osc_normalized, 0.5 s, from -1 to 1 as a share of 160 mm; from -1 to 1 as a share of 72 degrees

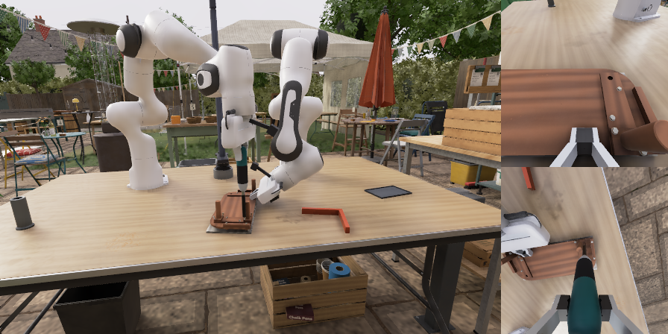R 578 37 232, 0 2 -100, 92 -40 0, 31. L 394 94 34, -21 -83 -52, -97 24 -1, 0. Camera 1301 -38 380, -96 13 -25, 14 99 -3

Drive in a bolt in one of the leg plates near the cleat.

[0.002, 0.004, 0.025, 0.000, 0.000, 0.000, 0.46, 0.000, 0.000, 0.000, 0.000, 0.000, 0.000, 1.00]
